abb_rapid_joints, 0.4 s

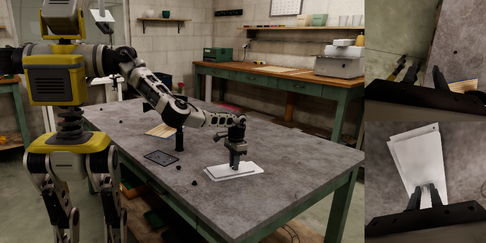R joints 133 143 -122 72 59 -78 13, 24 -663 785, 0 0 -100, 95 32 0, 23. L joints 90 20 -85 64 88 -95 76, 557 126 1037, -1 0 -100, 55 -84 -1, 38. Torso joints 472. Base. Camera -1004 -429 1336, 95 -1 -32, -1 -100 0
T_ROB_R: MoveAbsJ [133.1,142.6,-121.9,71.5,58.6,-78.1,12.9], vmax, fine, tool0;
T_ROB_R: g_MoveTo 22.6;
T_ROB_L: MoveAbsJ [89.9,20.3,-85.5,63.6,88.2,-94.6,76.4], vmax, fine, tool0;
T_ROB_L: g_MoveTo 38.3;
Set_torso [472.1];
Set_base [0.0,0.0,0.0];

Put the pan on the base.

T_ROB_R: MoveAbsJ [133.3,142.7,-122.1,71.2,58.5,-77.9,12.7], vmax, fine, tool0;
T_ROB_R: g_MoveTo 22.1;
